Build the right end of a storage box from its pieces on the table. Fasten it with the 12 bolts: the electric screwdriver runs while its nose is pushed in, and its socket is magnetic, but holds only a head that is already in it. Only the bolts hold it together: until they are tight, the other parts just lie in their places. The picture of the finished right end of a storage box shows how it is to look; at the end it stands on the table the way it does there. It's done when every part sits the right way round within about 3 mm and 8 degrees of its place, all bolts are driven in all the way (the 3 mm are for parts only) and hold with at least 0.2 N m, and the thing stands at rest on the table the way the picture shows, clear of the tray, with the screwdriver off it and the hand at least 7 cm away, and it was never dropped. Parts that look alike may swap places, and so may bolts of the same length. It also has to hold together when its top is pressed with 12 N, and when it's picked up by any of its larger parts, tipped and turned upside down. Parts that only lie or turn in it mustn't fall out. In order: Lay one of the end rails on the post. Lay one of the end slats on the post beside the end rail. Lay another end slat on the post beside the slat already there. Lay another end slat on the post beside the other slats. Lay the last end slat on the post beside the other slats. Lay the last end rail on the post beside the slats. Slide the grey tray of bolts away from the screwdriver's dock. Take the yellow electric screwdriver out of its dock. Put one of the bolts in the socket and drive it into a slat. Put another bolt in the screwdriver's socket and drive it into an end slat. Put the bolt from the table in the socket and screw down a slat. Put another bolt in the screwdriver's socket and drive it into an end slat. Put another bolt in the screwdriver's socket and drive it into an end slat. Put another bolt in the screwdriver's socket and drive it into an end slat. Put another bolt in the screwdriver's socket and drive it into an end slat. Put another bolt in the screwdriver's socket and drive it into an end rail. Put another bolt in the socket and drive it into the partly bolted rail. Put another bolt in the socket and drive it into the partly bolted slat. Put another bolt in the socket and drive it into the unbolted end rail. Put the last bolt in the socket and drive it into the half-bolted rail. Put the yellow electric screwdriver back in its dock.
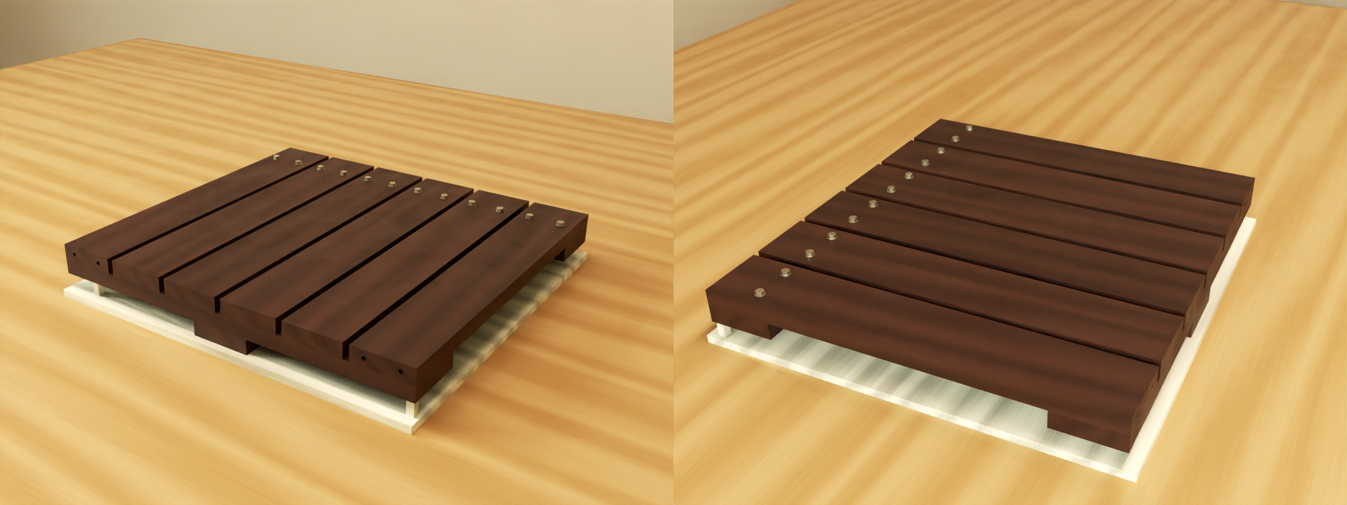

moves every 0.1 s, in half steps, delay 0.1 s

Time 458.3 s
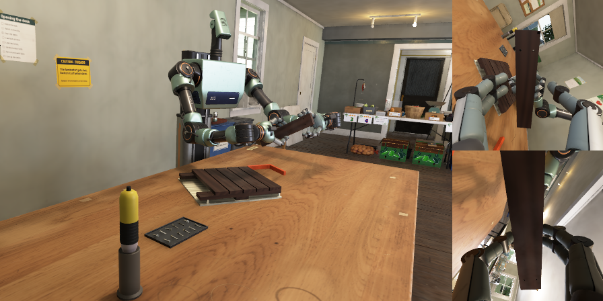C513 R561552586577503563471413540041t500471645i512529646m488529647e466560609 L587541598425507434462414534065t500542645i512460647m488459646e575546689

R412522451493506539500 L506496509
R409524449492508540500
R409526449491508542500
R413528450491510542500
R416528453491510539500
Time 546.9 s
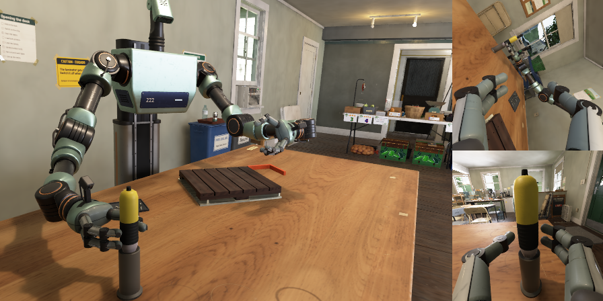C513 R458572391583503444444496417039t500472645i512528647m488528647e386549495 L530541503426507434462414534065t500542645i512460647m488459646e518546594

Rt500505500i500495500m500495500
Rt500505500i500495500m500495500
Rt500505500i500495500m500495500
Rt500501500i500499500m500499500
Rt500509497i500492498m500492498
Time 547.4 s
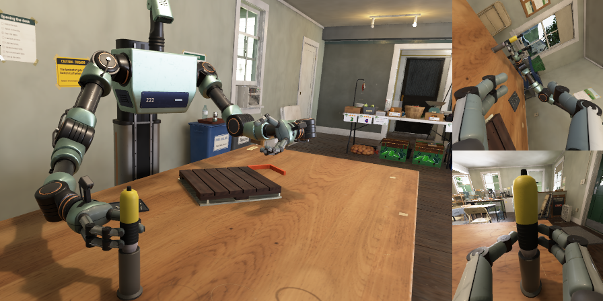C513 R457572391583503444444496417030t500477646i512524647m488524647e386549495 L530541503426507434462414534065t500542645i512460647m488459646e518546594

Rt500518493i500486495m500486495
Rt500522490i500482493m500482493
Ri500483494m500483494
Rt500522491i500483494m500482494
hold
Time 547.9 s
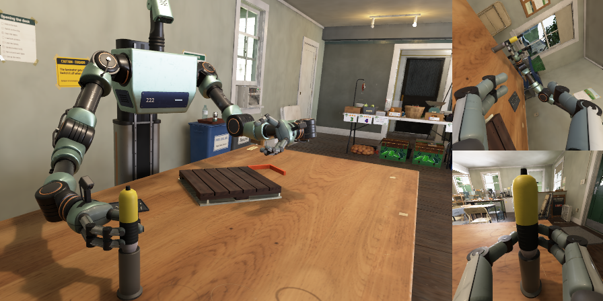C513 R458572391583503444444496417026t500479645i512522646m488522646e386549495 L530541503426507434462414534065t500542645i512460647m488459646e518546594

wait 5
R499490504
R499480504
R498468503
R498456503
R501446503
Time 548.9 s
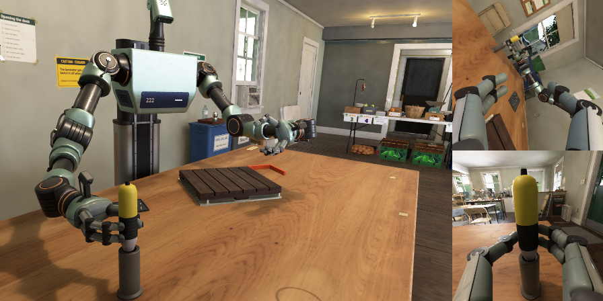C513 R457568391583504444444496417026t500479645i512522646m488522646e383550496 L530541503426507434462414534065t500542645i512460647m488459646e518546594

R501438503
R499432502
R499428502
R499426502
R498426503
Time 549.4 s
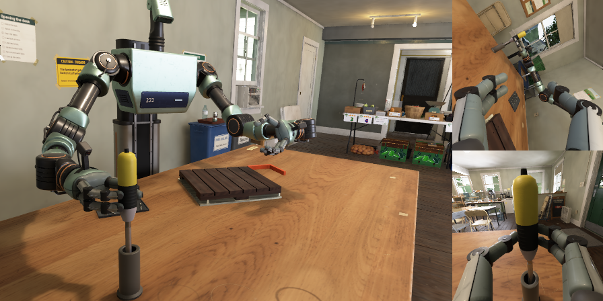C513 R457553390583504444444496417026t500479645i512522646m488522646e378549496 L530541503426507434462414534065t500542645i512460647m488459646e518546594

R499438504
R502456504
R501472503498500499500
hold
hold
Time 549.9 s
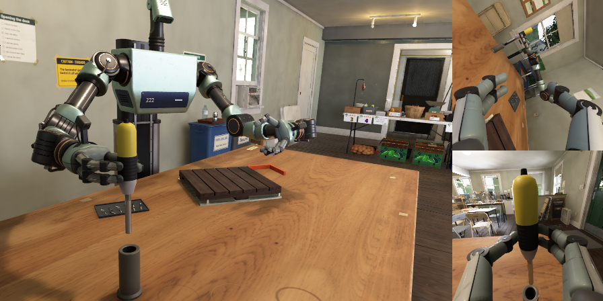C513 R457542390583503444444496417026t500479645i512522646m488522646e375547494 L530541503426507434462414534065t500542645i512460647m488459646e518546594

hold
R501496506
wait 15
Rt500521492
hold
hold
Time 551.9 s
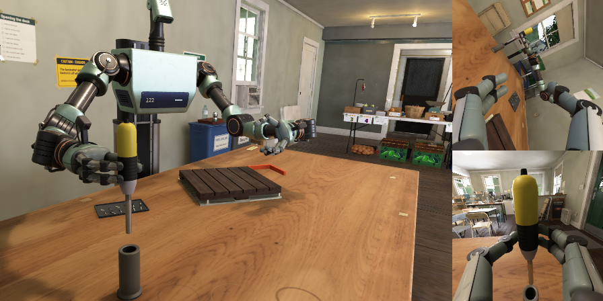C513 R457542390583503444444496417027t500479645i512522646m488522646e375547494 L530541503426507434462414534065t500542645i512460647m488459646e518546594

hold
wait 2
B499499499
B491497493
B479492485
B466487475
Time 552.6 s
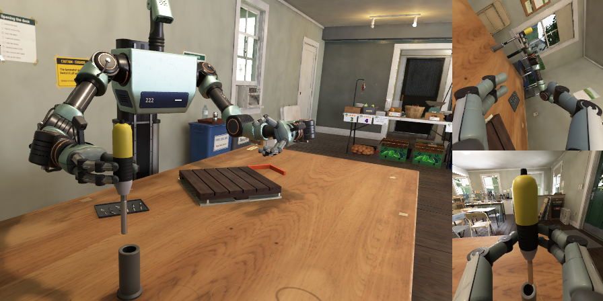C513 R451543391581504442442496419027t500478645i512522646m488522646e368547497 L525542502424507435463413534065t500542645i512460647m488459646e514546593

B455483467
B446481461
B441479457
B440478456
B442479457
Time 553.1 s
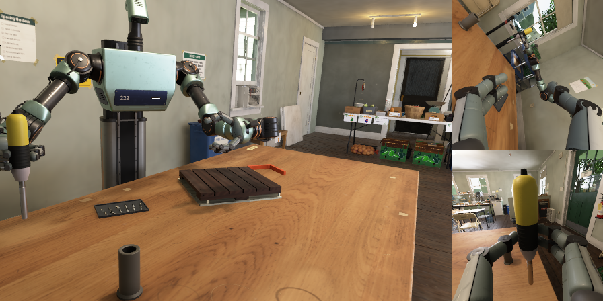C513 R391542403572503431431496428027t500478645i512522646m488522646e326547520 L481541503416507447468414539065t500542645i512460647m488459646e484546594

B449482462
B456484467
B466488474
B480493484
B492497493
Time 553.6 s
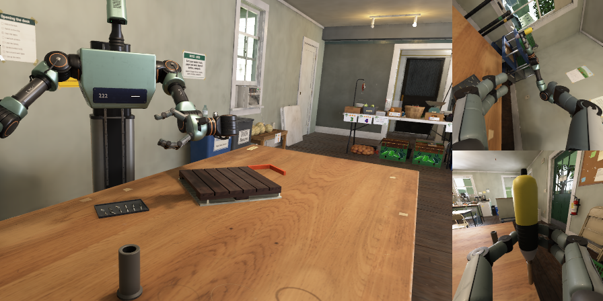C513 R350542418565503424424496435026t500478645i512522646m488522646e301547538 L450541507411507456472414543065t500542645i512460647m488459646e464546597

hold
hold
hold
hold
hold
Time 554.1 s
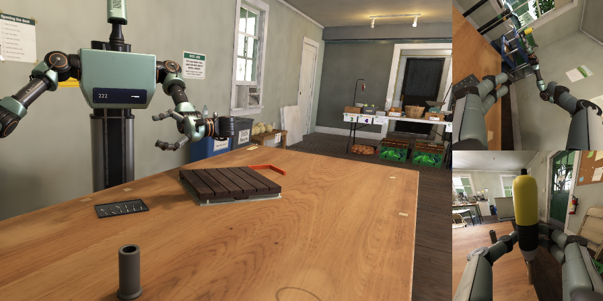C513 R349542418564503423423496436026t500478645i512522646m488522646e298547541 L450541507410507456473414543065t500542645i512460647m488459646e462546597

hold
hold
hold
hold
hold
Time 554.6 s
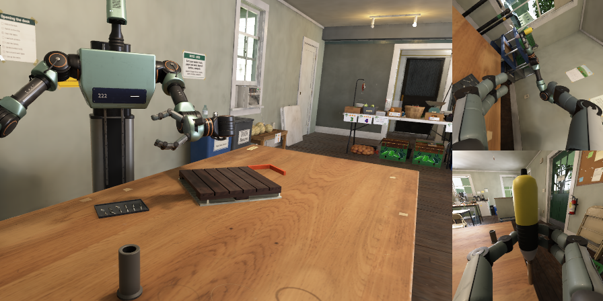C513 R349542418564503423423496436026t500478645i512522646m488522646e298547541 L450541507410507456473414543065t500542645i512460647m488459646e462546597

hold
hold
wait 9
R507498507499498504500 L506500506501498498500
R519502515498496511500 L516506508504496498500
R539508528498494521500 L531518511506488494500t500498500i500501500m500501500
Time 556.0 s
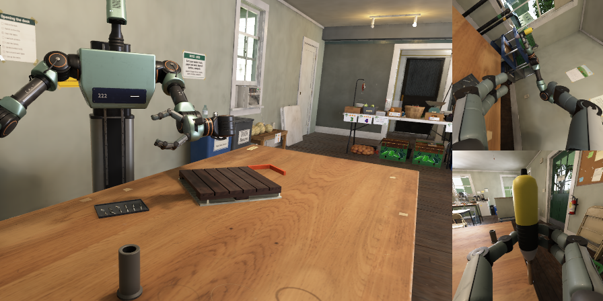C513 R349542418565504424424495435026t500478645i512522646m488522646e298547541 L450541507411507456472414542065t500542645i512460647m488459646e462546598

R562514544498490532500 L549530516512480489500t500491499i500507499m500507499
R580516553495484540500 L557540516514474486500t500482497i500513498m500513498
R588520559494480544500 L548548508516468484500t500476495i500519497m500519497
R590524560496478545500 L525556495517464482500t500504501i500498501m500498501
R588524559496478543500 L498560482515460481500
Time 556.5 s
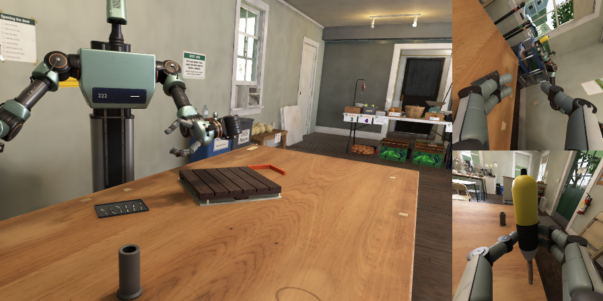C513 R366548429569522431437472428027t500478645i512522646m488522646e301551543 L460550509422522441457414526039t500526643i512471645m488470645e465552606

R589524557496474543500 L481554478511462483500
R586524555494472542500i500483495 L479536481505474489500i500495500
R588526556494470542500 L486520488502484494500
R588526556495468540500 L495508497
R589524554494466537500t500522491
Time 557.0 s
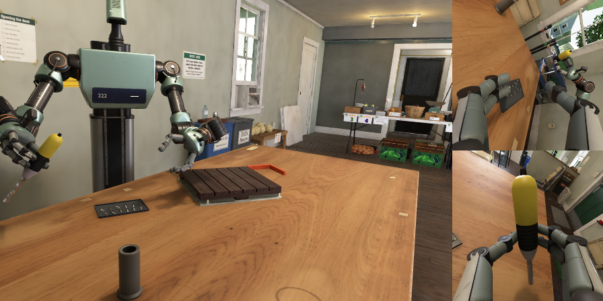C513 R389557444570546446470450419026t500478645i512522646m488522646e318556543 L457562503444536425442418504057t500538645i512463647m488463647e454561611

R589524554496466536500 L501496503500500500500
R588524556497464534500
R588524556497462534500
R591526558496460531500
R588526559497460529500
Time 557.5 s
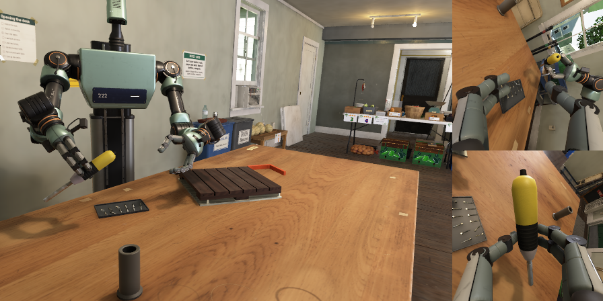C513 R413565458566567466515444419026t500478645i512521646m488522646e341554543 L457563503444536425442418504058t500538645i512463647m488463647e454561611

R587526558498458528500
R580526556499460523500
R570522549501464520500
R551512536500474514500
R529504522499484509500
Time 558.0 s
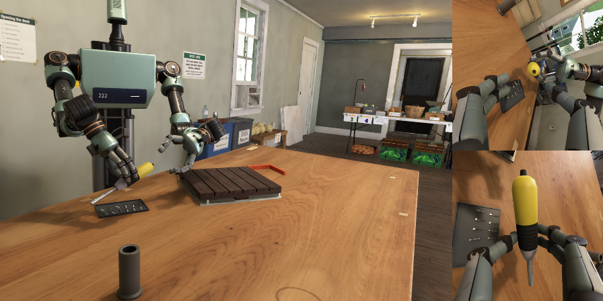C513 R434574473556582487555451432026t500478645i512522646m488522646e362545544 L457563503444536425442418504058t500538645i512463647m488463647e454561611

R512500511
hold
hold
hold
hold
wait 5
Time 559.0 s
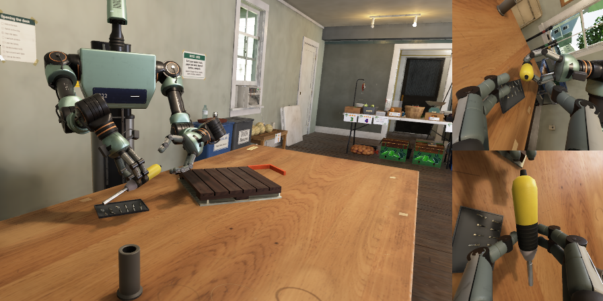C513 R438575475554584491562453437026t500478645i512522647m488522646e365542544 L457563503444536425442418504058t500538645i512463647m488463647e454561611

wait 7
L496498499
L488504492
L479512481497498501500
L470520466
L462524456497498501500
L456524444
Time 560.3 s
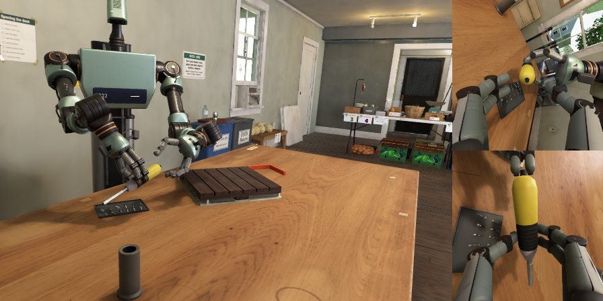C513 R438575475554584491562453437026t500478645i512522647m488522646e365542544 L452566497445535424443418504058t500538645i512463647m488463647e449560607

L451524441
L456520447
L466516458
L475510469
R498496503 L483506479
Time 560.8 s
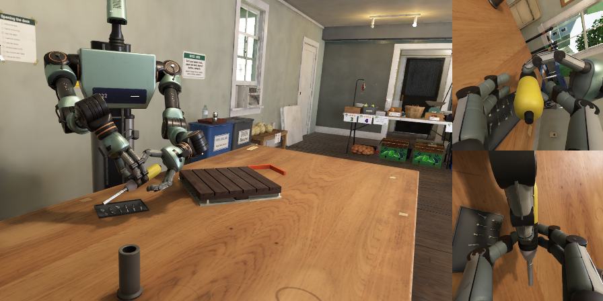C513 R438575475554584491562453437026t500478645i512522647m488522646e365542544 L442572484445534424443418505058t500538645i512463647m488463647e445554598

L487504487
L491500492500500500500
Ri500483494
L499498502
Lt500499500i500501500m500501500
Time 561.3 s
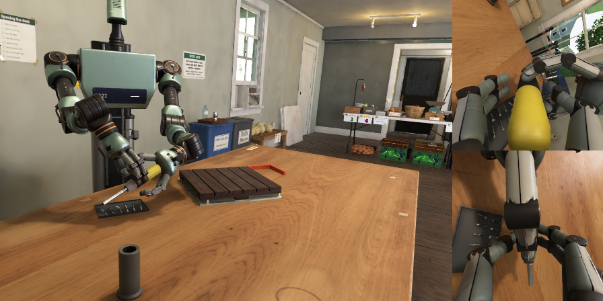C513 R438575475554584491562453437026t500478645i512522646m488522646e365542544 L439574480445534424443418504058t500538645i512463647m488463647e445551595

Lt500495500i500505500m500505500
hold
Lt500495500i500505500m500505500
Lt500495500i500505500m500505500
Lt500495500i500505500m500505500
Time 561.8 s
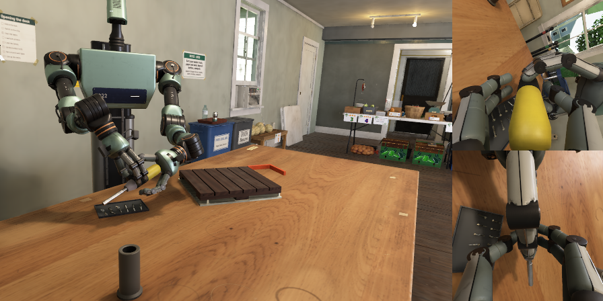C513 R438575475554584491562453437026t500478645i512522646m488522646e365542544 L439574480445534424443418504048t500533645i512468647m488468647e445551595

Lt500495500i500505500m500505500
Lt500495500i500505500m500505500
Lt500495500i500505500m500505500
Lt500495500i500505500m500505500
Lt500501500i500505500m500505500
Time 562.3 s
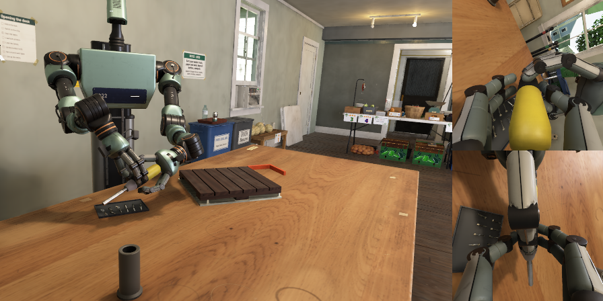C513 R438575475554584491562453437026t500478645i512522646m488522646e365542544 L439574480445534424443418504033t500526646i512476647m488476647e445551595

Lt500501500i500505500m500505500
Li500505500m500505500
Li500505500m500505500
Li500505500m500505500
Li500505500m500501500
Li500501500m500501500
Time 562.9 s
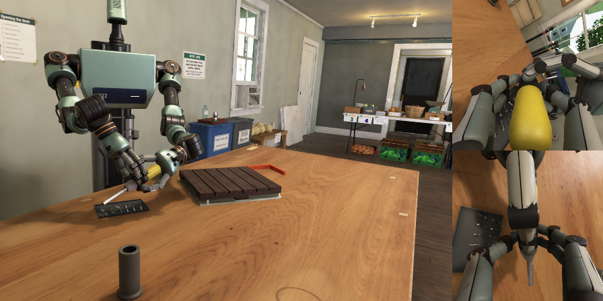C513 R438575475554584491562453437026t500478645i512522646m488522646e365542544 L439574480445534424443418504026t500526645i512483646m488482647e445551595

Lt500490497i500506497m500507497
Lt500481494i500512495m500514495
Lt500476491i500517493m500518493
L498496503t500478492
Rt500521491i500484494m500484494 Lm500518493
Rt500510497i500492498m500492498 Li500517493
Rt500499500i500500501m500500501
Rt500498500i500502500m500502500
Rt500498500i500503500m500503500
Rt500498499i500504499m500504499
Rt500492500i500509500m500509500
Rt500486500i500513500m500512500
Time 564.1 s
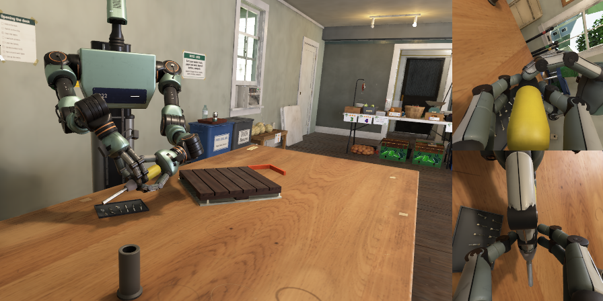C513 R438575475554584491562453437033t500474645i512524647m488524646e365542544 L439574480445534424443418504024t500524645i512484646m488483646e445551595

Rt500488500
Rt500493500
Rt500498500m500503500 Lm500519493
Ri500501500
hold
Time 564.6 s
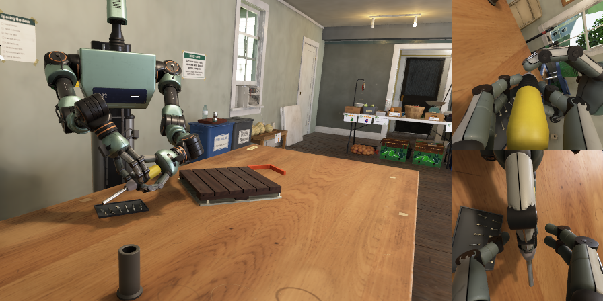C513 R438575475554584491562453437058t500461645i512537647m488536646e365542544 L439574480445534424443418504024t500524645i512484646m488482647e445551595

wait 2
Rt500501500
hold
R498494503
R495490504
R486476503 Lm500519492
R475462505
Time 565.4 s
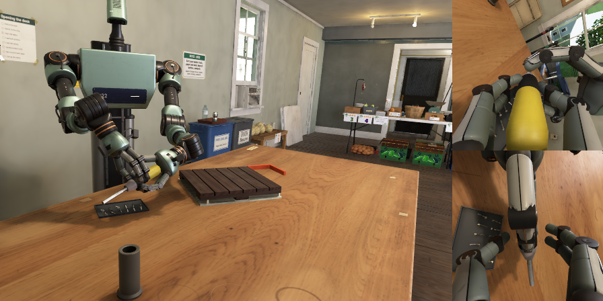C513 R438574475554584491562453437057t500462645i512537647m488536646e365542544 L439574480445534424443418504024t500524645i512484646m488482647e445551595

R467448507
R463444509
R467450507
R478466504
R489480502
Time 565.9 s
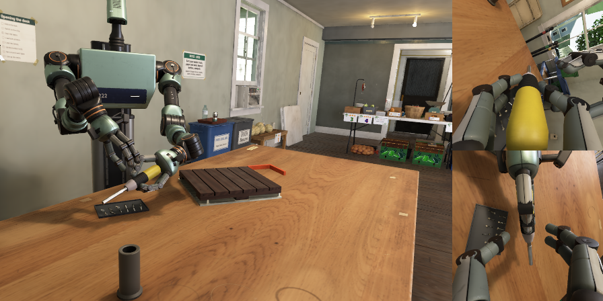C513 R430562476554584491562453437057t500462645i512537647m488536646e362544543 L439574480445534424443418504024t500524645i512484646m488482647e445551595

hold
hold
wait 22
Rm500501500
Rt500494502i500506502m500506502
Rt500484503i500518503m500518503
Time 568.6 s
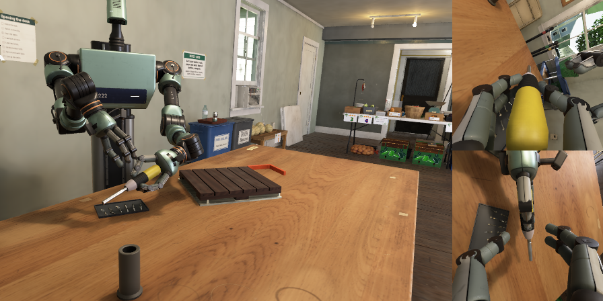C513 R429560476554584491562453437059t500461646i512538647m488538647e361543542 L439574480445534424443418504024t500524645i512484646m488482647e445551595

Rt500474503i500525502m500525502
Rt500472499i500531498m500531498
Rt500478497m500522497
hold
Rt500493498m500505499
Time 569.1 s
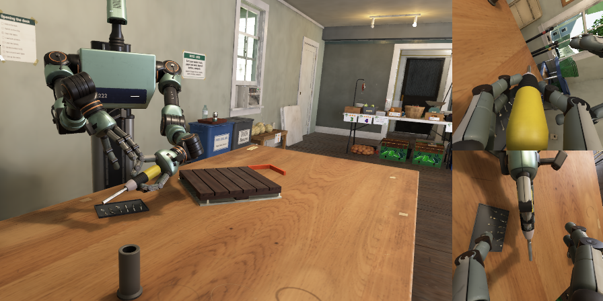C513 R429560476554584491562453437125t500429647i512571648m488571647e361543542 L439574480445534424443418504024t500524645i512484646m488482647e445551595

hold
hold
hold
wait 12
Lm500520491
hold
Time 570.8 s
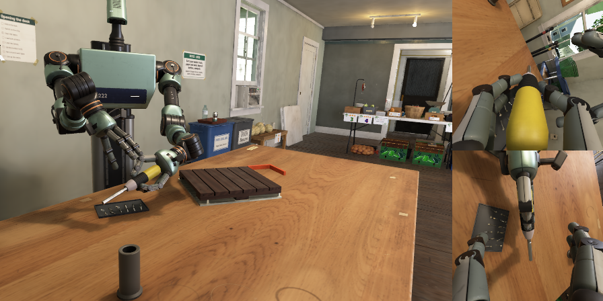C513 R429560476554584491562453437126t500424645i512573647m488574647e361543542 L439574480445534424443418504024t500524645i512484646m488482647e445551595

Lm500520492
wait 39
Lm500520491
hold
hold
hold
hold
hold
hold
hold
hold
hold
hold
hold
hold
hold
hold
hold
hold
hold
hold
R498498503503502499500 L502496504
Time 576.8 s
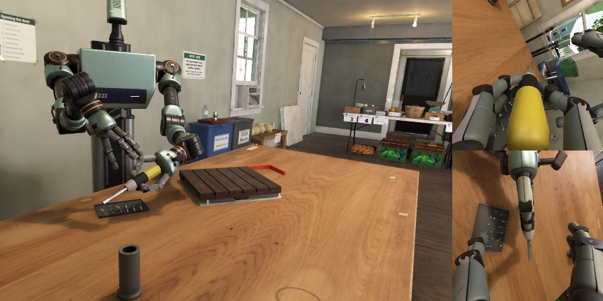C513 R429560476554584491562453437126t500424645i512573647m488574647e361543542 L439574480445534424443418504024t500524645i512484646m488483647e445551595

R498502506508510503500 L509496508
R496508509516524506500t500507500i500495500m500494500 L523496516
R494518516528544509500t500513500i500488500m500488500 L546494528
R491526518537560513500t500512500 L561492538
R491526518541566515500t500510499i500490499m500490499 L568494543
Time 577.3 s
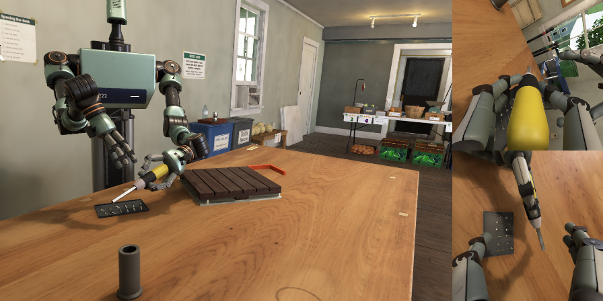C513 R428564479546588493541472413111t500435646i512563647m488564647e363544544 L448574484445534424443418504024t500524645i512484646m488483647e449553598

R489528519539568514500t500507500i500490500m500490500 L562496537
R489530519538574515500t500506500i500489500m500489500 L547498527
R488534521538578518500t500505500i500488500m500488500 L528496516
R488530521534578518500t500506500i500489499m500489500
R488528521529574517500t500507500i500489494m500489495
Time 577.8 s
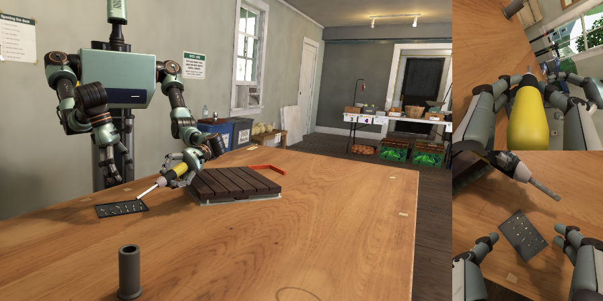C513 R425573483529596499477506403086t500445646i512548647m488548647e366544546 L459574490445534424443418504024t500524645i512484646m488483647e456553601

R488528521527574518500t500508500i500488489m500488490 L498496503
R489530519526576519500t500509499i500487485m500487484
R488532521524580521500t500509496i500489489m500489488
R488530521522582522500t500509492i500489494m500490493
R488530521516580523500t500509489i500490498m500490498
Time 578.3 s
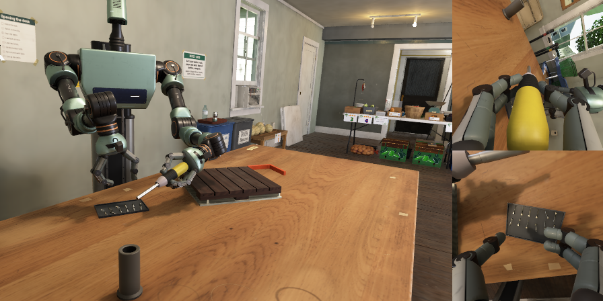C513 R423581488514599506418515445054t500458642i512529631m488530631e369544549 L459574490445534424443418504024t500524645i512484646m488483647e456554602

R489530519513578523500t500512487i500487499m500488499
R491528521512578522500t500510491i500487500m500488500
R491524518508572520500t500508495i500488500m500488500
R491520513504552515500t500506499i500495500m500495500
R494512508503532509500t500506500i500495500m500495500
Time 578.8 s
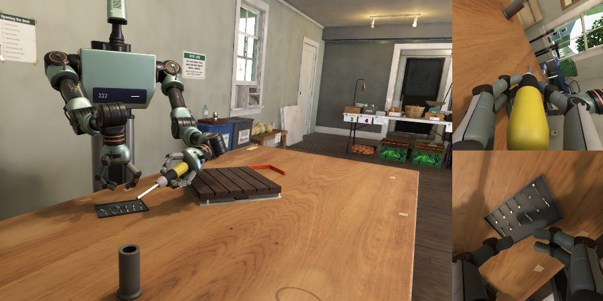C513 R421589491501599511400501503026t500471629i512514631m488515631e371544551 L459574490445534424443418504024t500524645i512484646m488483647e456554602

R497504505t500509500m500496500
Rt500514500
R498498503500500500500t500502499i500498499m500499499
Rt500504498i500496498m500495498
Rt500507495i500493496m500492496
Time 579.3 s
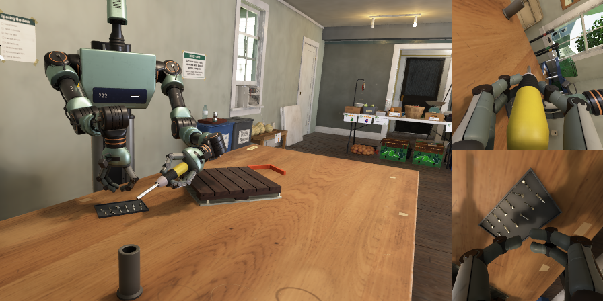C513 R421590492500599512401498513011t500482629i512510631m488511630e372543551 L459574490445534424443418504024t500524645i512484646m488483647e456554602

Rt500513493i500490494m500489494
Rt500510495i500493496m500493496 Lt500480493
Rt500497504i500506503m500506503
Rt500497505
Rt500497505
